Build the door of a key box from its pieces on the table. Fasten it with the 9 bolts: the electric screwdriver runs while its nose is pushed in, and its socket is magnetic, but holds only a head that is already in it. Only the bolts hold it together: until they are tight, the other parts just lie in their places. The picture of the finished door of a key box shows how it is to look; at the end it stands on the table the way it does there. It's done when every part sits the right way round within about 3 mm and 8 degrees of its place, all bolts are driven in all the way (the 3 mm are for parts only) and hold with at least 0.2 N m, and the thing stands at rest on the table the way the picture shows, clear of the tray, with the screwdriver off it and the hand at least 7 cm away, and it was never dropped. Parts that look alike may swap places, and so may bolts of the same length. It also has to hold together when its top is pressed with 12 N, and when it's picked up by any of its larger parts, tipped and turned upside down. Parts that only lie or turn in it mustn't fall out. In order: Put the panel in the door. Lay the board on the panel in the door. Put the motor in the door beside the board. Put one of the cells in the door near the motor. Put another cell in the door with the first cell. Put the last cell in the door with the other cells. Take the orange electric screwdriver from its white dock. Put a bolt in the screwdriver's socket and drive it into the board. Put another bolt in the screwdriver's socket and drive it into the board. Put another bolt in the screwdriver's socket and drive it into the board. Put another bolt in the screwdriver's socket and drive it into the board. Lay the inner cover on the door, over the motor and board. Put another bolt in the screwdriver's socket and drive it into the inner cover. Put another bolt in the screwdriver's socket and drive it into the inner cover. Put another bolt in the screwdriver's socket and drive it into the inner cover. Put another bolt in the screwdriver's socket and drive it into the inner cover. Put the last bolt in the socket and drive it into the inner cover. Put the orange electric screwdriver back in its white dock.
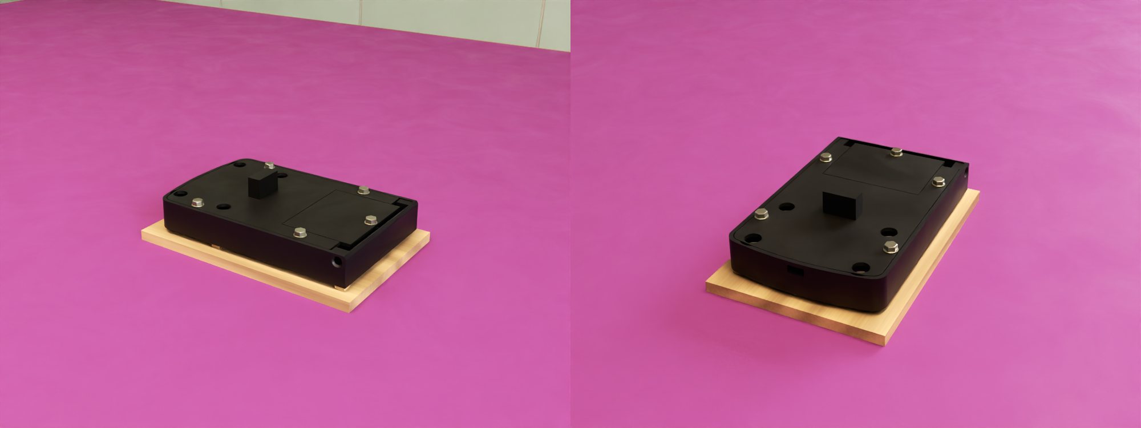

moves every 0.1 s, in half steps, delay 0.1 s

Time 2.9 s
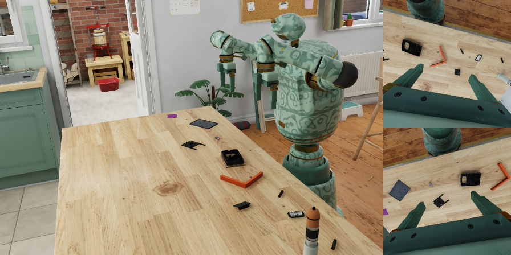C521 R538622687500600500529500404110e534574760 L566613592500600500529500404110e631584572

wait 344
B504500501
B509500503
R497500499 L497500499 B511500504
B509500503
hold
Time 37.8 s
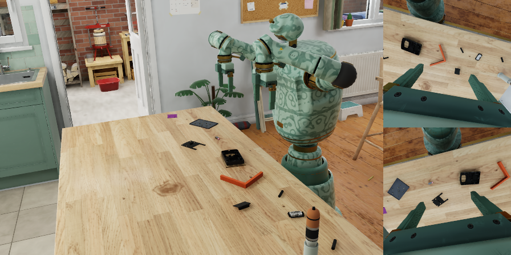C521 R535622686500600500530500405110e531574758 L564613591500600500530500405110e629584571

hold
hold
hold
hold
hold
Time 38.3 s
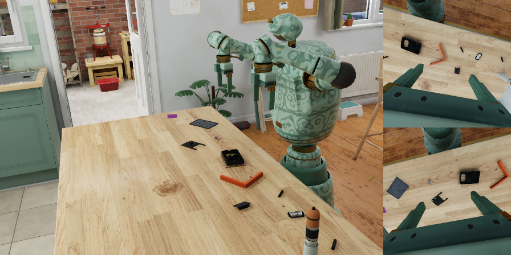C521 R534622685500600500530500405110e530574758 L564613590500600500530500405110e629584571

hold
hold
hold
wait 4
R502500499
R505500497496500497500
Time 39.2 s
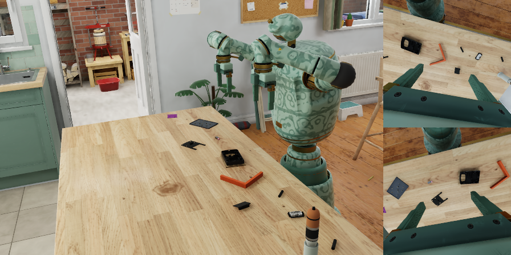C521 R534622685500600500530500405110e530574758 L564613590500600500530500405110e629584571

R510500493495500494500e500502504
R515500490491500491500
R519498484487502488500e499502507
R526496480484502486500e500500509
R533496477481504480500e496506511
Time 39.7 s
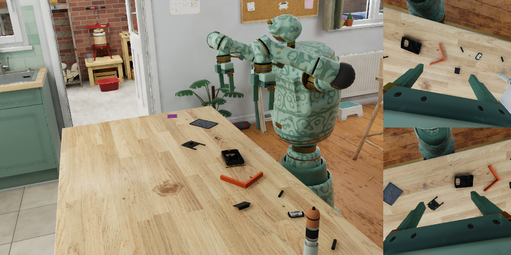C521 R538622682508599492529490405110e530575759 L563613590500600500530500405110e628584571

R537492470479506477500e496508513
R541486466475508472500e496508515
R546482463472510467500e496514518
R547470460470514463500e496514520
R547456456468518458500e496514522
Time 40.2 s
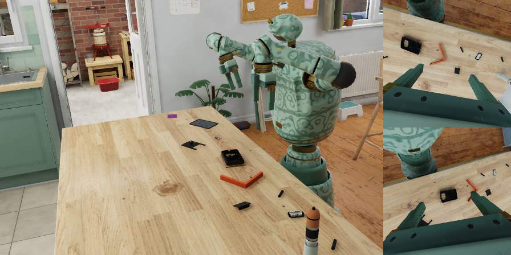C521 R549619673531590469516463409110e529577762 L564613590500600500530500405110e629584571

R546442454465522453500e496512522
R541432452465528448500e497516524 Le499500498
R528422454467532443500e495518525
R511414454468536437500e496520527
R493402459468542433500e498518528
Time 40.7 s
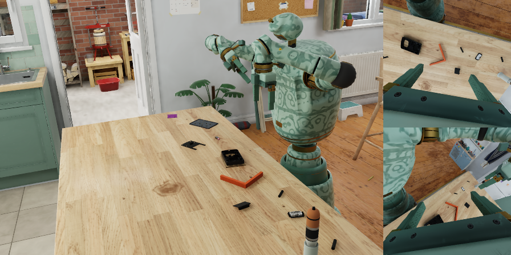C521 R559601660554554435469440426110e528580768 L564613590500600500530500405110e629584571

R476400465470546428500e497522529 Le498504501
R453402472475550423500e497522529
R422414479479552419500e499524530
R401424490480554416500
R391446506485558416500
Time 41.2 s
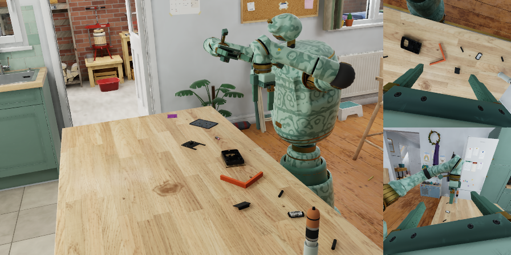C521 R545575652534501406409474466110e527584775 L563613590500600500530500405110e629584571

R375476518492560412500
R354500531494560404500e503518532
R353524547496560399500
R362550563498560398500e505520531
R380568578500560402500e507522532
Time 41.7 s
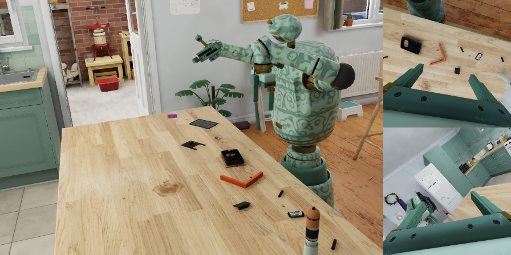C521 R508575660473493404420558519110e528589783 L563613590500600500530500405110e628584571

R398594587502558402500
R422608593505558408500e509514531
R447618599508556413500e507520528
R474618603511554416500e510516529
R499610604514550421500e513508525
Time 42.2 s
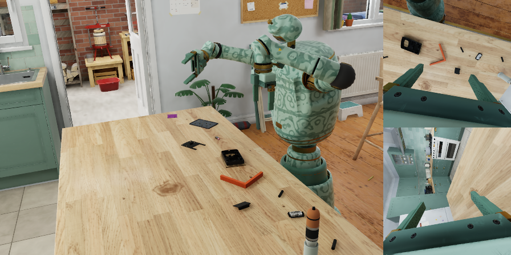C521 R486603685439539431510590542110e530594792 L563613590500600500530500405110e628584571

R520602602518546428500e512508523
R534594599520542434500e511510521
R543584595523538439500e510510520
R550566587523534448500e509506518
R558554583523530453500e508506516
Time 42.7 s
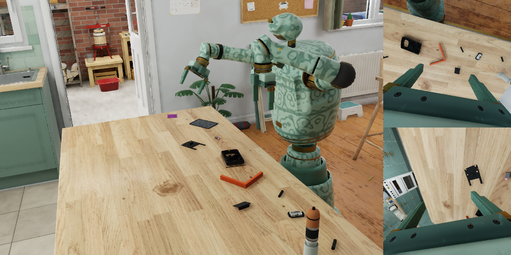C521 R493628712456582464574556537110e534598800 L563613590500600500530500405110e629584571

R557542577523524457500e508506516
R552532568521520462500e509504513
R549524561520516468500e508504512
R545516554519512470500e507504510
R538512548517510476500
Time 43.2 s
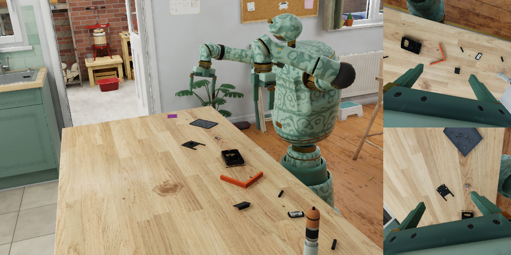C521 R508638731483598488594520528110e537600805 L564613590500600500530500405110e628584571

R531508540513508482500e506502508
R527506531511506486500
R519502524510504488500e502504504
R516500519506502490500
R511502512504502494500
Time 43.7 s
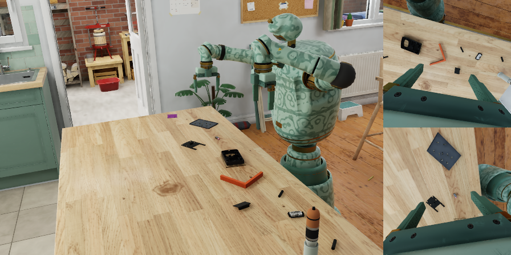C521 R514640740497600499597503523110e538600807 L564613590500600500530500405110e629584571

hold
R501498502502500499500
R502498499
hold
hold
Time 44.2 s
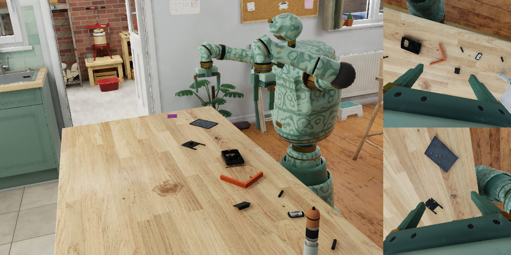C521 R515640741499600500597501522110e539600808 L564613590500600500530500405110e629584571

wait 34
L502506495497500504500
L503514487495502507492
L510530475497504504500
L517544462503506496490
L520558452504508494500
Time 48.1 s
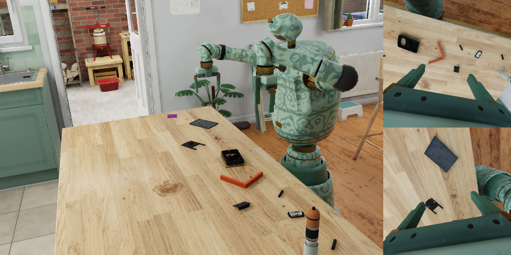C521 R515640741499600500597501523110e539600808 L564617587497600498529499404102e631587570

L523568444503510496492
L525570438500510500500
L524568436500508500491
L526572436500508500500
L525574438498510501491
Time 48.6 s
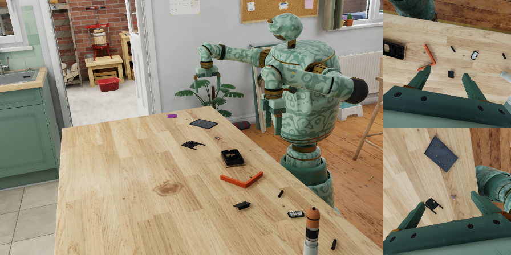C521 R515640741499600500597501523110e539600808 L571635572501600500520500402076e640598568

L525574438498510501500
L527574437498510501492
L528572439498510501500
L528568439501508502491
L524570441501508502500
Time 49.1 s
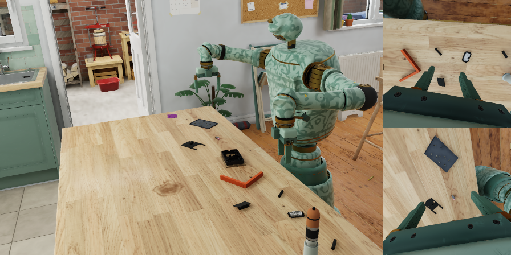C521 R515640741499600500597501523110e539600808 L578656554501600500511500401059e649604568

L522574442498510501492
L519574441498510501500
L519572441498510501496
L518568451498508501500
L515560463
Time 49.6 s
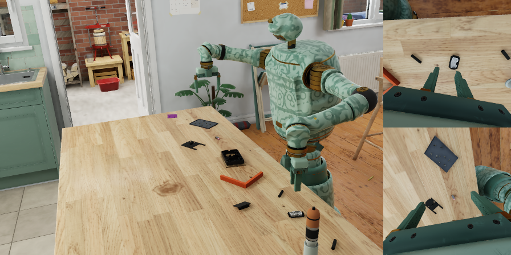C521 R515640741499600500597501523110e539600808 L585677538501600500502500400038e648607568

L506544481499502503500
L499528494
L498514501
L499508503
hold
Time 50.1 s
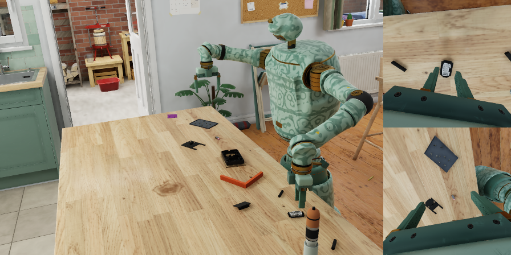C521 R515640741499600500597501523110e539600808 L587688532500600500499500400038e645609568

hold
hold
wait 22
L500502500
L500508500
L500516500
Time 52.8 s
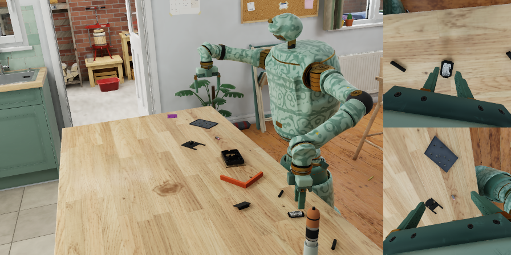C521 R515640741499600500597501523110e539600808 L586689533500600500499500400038e645609568

L500528500
L502532499499500498500
L502526499
L501520502
L501512502
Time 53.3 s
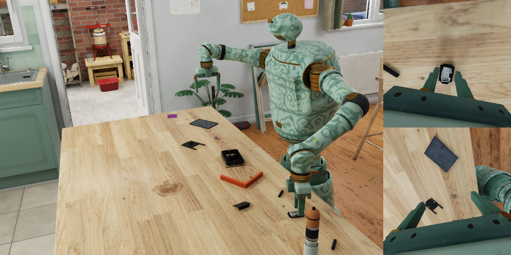C521 R515640741499600500597501523110e539600808 L586696533501600500499500400038e642611568

L500508500e495496498
L500506500
L500502500
hold
hold
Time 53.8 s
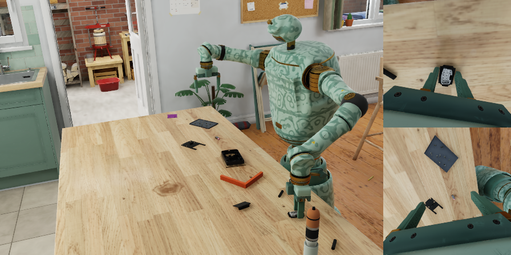C521 R515640741499600500597501523110e538601807 L586698533501600500499500400038e641611567

L500500500500500500462
hold
hold
hold
hold
hold
